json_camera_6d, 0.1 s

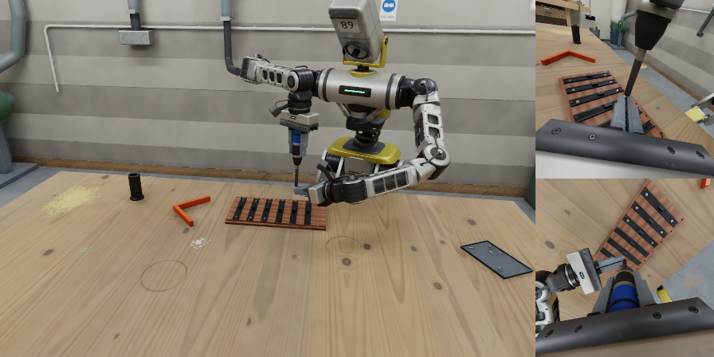R 91 -84 1190, -1 92 40, -70 -29 65, 32. L 97 37 1233, -66 2 75, 72 -28 64, 2. Base. Camera 623, 1 -91 -40
{"right": {"position": [0.091, -0.084, 1.190], "rotation": [-0.713, 0.278, -0.644, -0.701, -0.289, 0.652], "gripper": 0.032}, "left": {"position": [0.097, 0.037, 1.233], "rotation": [-0.218, -0.961, -0.172, 0.716, -0.278, 0.641], "gripper": 0.002}, "base": [0.000, 0.000, 0.000]}

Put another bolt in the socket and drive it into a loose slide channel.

{"right": {"position": [0.091, -0.081, 1.191], "rotation": [-0.713, 0.277, -0.644, -0.701, -0.288, 0.652], "gripper": 0.022}, "left": {"position": [0.097, 0.037, 1.233], "rotation": [-0.218, -0.961, -0.172, 0.716, -0.277, 0.641], "gripper": 0.002}, "base": [0.000, 0.000, 0.000]}
